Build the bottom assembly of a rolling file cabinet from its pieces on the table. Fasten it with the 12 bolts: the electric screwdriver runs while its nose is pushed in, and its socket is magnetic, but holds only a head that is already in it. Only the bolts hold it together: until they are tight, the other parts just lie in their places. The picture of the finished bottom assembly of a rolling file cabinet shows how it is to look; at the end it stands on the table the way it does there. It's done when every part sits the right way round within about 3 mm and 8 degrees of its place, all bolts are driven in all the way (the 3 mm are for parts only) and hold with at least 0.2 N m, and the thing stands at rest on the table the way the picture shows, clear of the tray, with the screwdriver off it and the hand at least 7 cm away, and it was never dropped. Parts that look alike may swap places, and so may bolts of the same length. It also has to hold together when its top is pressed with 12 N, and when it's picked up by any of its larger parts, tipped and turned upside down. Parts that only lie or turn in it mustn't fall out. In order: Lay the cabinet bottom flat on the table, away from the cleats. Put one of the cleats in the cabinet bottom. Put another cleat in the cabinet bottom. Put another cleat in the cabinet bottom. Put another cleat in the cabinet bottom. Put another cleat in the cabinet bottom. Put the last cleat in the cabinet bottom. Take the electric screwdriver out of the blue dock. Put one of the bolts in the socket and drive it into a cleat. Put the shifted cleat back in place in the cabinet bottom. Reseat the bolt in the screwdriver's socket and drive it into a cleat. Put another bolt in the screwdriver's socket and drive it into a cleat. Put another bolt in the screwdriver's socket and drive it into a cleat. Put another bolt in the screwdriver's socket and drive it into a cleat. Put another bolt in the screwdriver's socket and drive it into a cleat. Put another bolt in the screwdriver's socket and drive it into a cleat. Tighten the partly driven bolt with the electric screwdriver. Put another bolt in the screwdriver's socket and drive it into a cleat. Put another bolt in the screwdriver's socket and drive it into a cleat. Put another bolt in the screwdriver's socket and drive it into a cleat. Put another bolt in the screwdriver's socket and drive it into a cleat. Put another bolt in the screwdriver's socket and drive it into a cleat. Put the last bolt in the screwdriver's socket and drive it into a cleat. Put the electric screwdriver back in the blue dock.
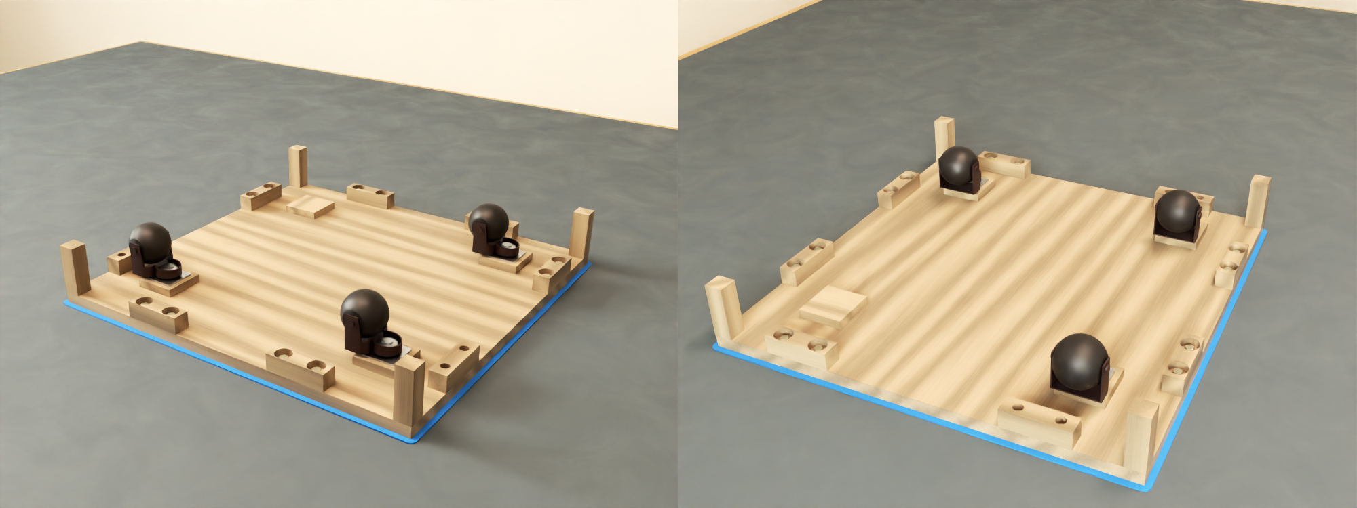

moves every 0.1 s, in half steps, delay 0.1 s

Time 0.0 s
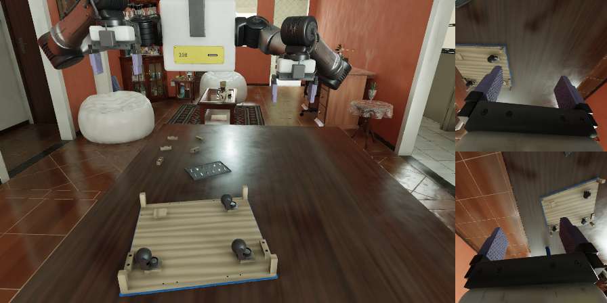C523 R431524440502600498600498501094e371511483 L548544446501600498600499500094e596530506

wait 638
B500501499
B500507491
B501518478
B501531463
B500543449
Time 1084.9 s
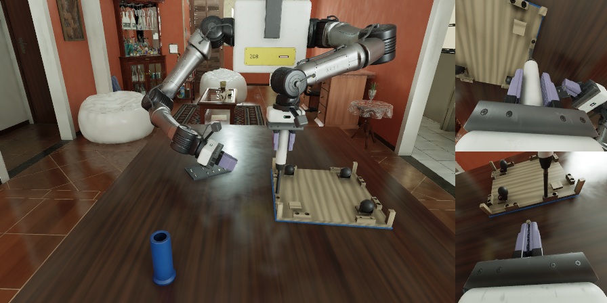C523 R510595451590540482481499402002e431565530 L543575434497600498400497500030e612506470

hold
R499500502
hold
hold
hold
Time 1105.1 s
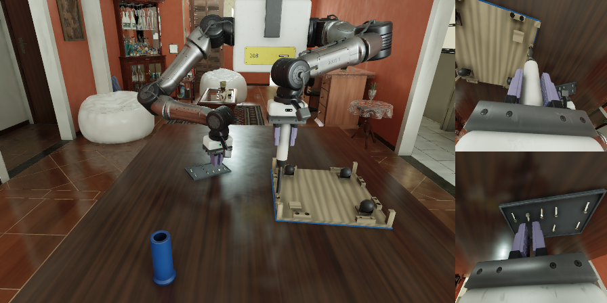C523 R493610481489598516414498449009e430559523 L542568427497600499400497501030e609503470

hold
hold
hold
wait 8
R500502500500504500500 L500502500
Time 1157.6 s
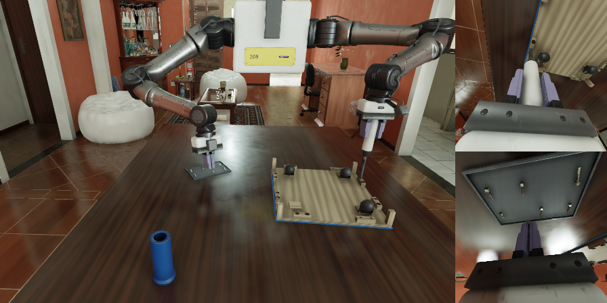C523 R487608471514597480586499552002e416543522 L617574459497600499400497501030e678500505

hold
hold
hold
hold
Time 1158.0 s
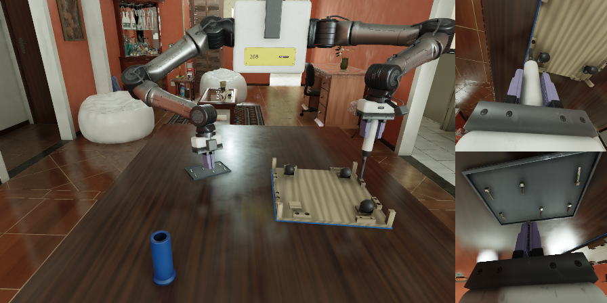C523 R487608471514597480586499552002e416543522 L617574459497600499400497501030e678500505

hold
hold
hold
hold
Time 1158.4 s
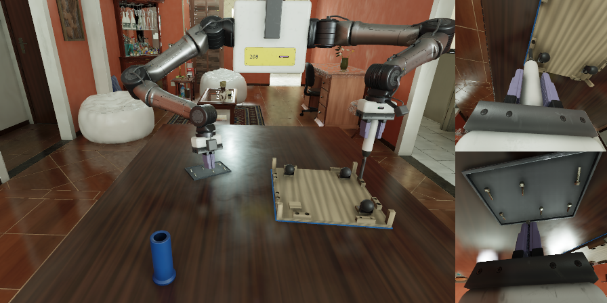C523 R487608471514597480586499552002e416543522 L617574459497600499400497501030e678500505

hold
hold
hold
hold
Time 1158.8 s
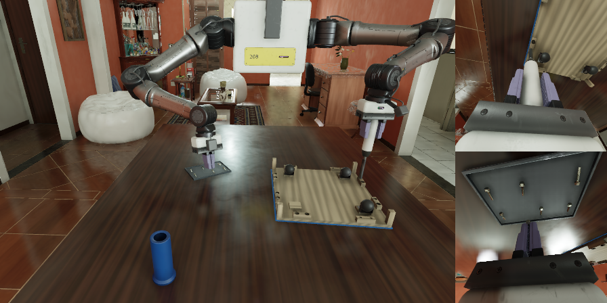C523 R487608471514597480586499552002e416543522 L617574459497600499400497501030e678500505

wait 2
L500498500
L500488500
L500478500
L501466498
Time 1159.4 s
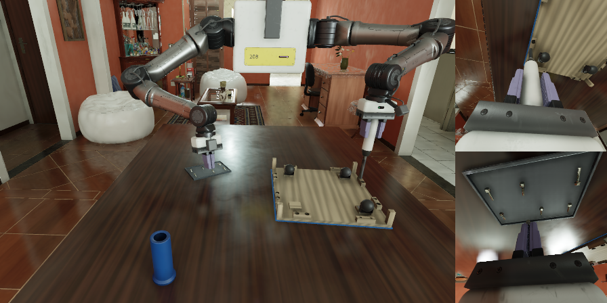C523 R487608471514597480586499552002e416543522 L617574459497600499400497501030e678500506

L501466496
L500470500
L499480502
hold
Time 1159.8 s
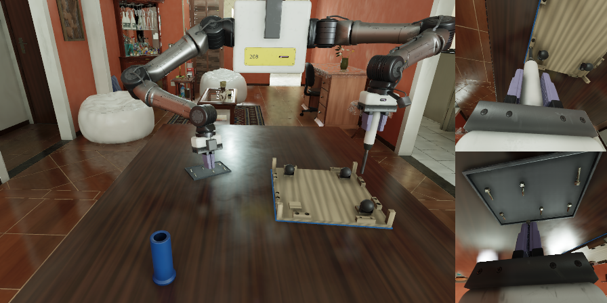C523 R487608471514597480586499552002e416543522 L617568459497600499400497501030e679498507

hold
hold
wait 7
R503496497506510502500
R505492491513522505500
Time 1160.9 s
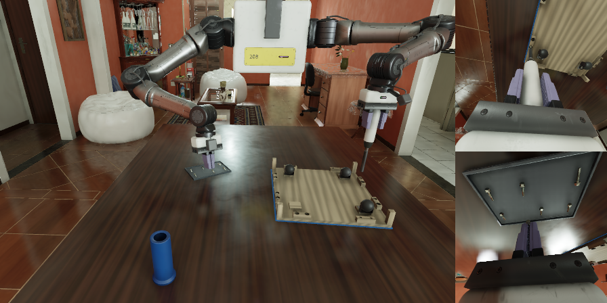C523 R487608471514597480586499552002e416543522 L617567459497600499400497501030e679497507

R510486484521538505500
R512482479529548508500
R512480477533556509500
R514482477535556508500
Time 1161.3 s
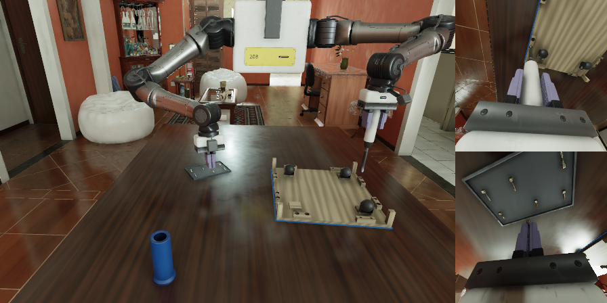C523 R489605469507599491596496529002e421544516 L617567459497600499400497501030e679497507

R515482480537556502500
R515484482537558498500
R513486481535558495500
R512488483534556493500
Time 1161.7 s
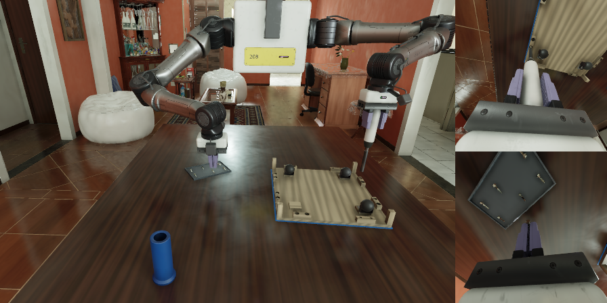C523 R492601464506599516599496488002e429546508 L617567459497600499400497501030e679497507

R515490486534556488500
R517490487533556484500
R519490488530558481500
R520490486527558478500
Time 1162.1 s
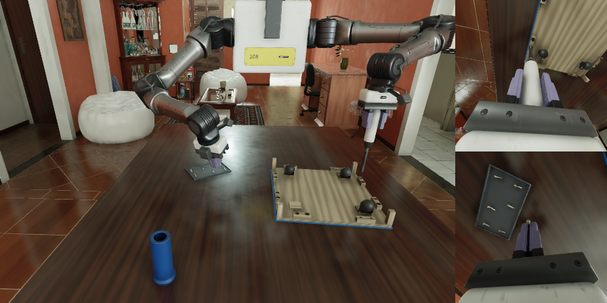C523 R496598461523591534586497449002e433549506 L617567459497600499400497501030e679497507

R521490488526558475500
R523490489522556472500
R525492490519556469500
R525496490517558468500
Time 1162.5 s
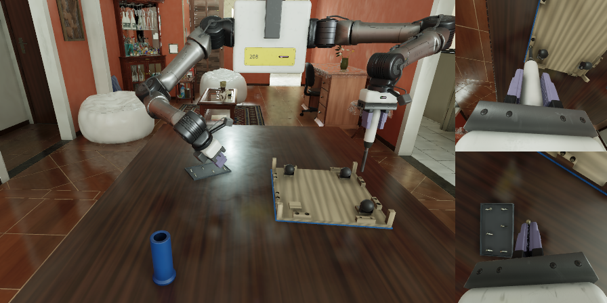C523 R500596457553578534557497418002e433553510 L617567459497600499400497501030e679497507

R525496488514558467500
R528496486510558465500
R528498486506556464500
R528500486502556465500e508542568
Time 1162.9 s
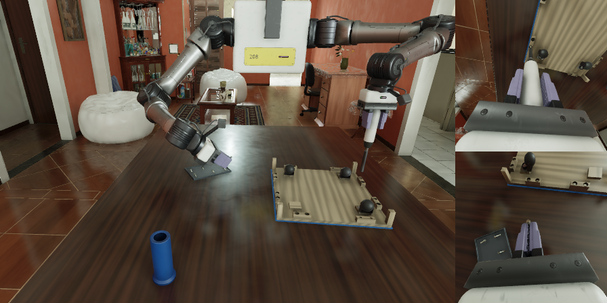C523 R505595454579560514519497402002e431559520 L617567459497600499400497501030e679497507

R523502489500548470500
R518502491500536477500
R509502493499522485500
hold
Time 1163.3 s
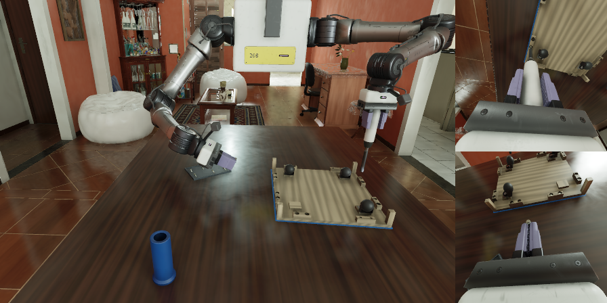C523 R509595452590541486485498401002e433566531 L617567459497600499400497501030e679497507

hold
R503500499
hold
hold
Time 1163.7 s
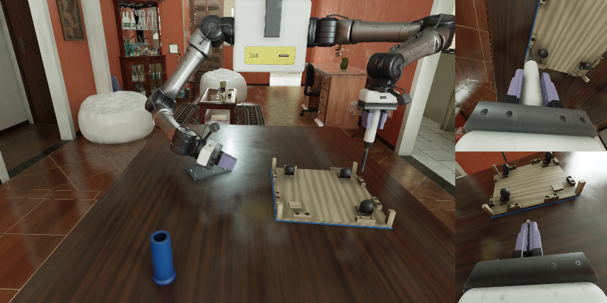C523 R509595451591538482481498402002e433567533 L617567459497600499400497501030e679497507

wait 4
L500496500
L501480498
L501460498
L496436499
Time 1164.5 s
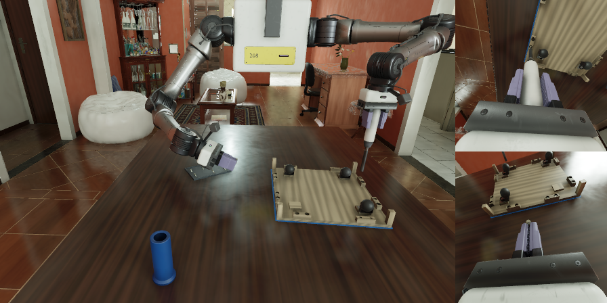C523 R510595451591538482481498402002e433568533 L617565459497600499400497501030e679496507

R500500500 L488422498
L467426497
L444442498500502500500e471468467
L421466496500504500500
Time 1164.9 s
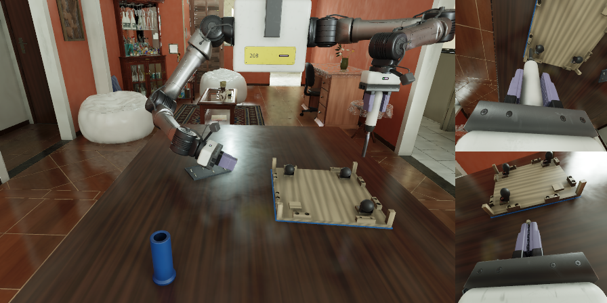C523 R510595451591538482481498402002e433567533 L615551459497600498400497501030e679491507

L405484495500506500500
L396496494500506500500
L394496495500506500500e424490432
L397494492500506500500
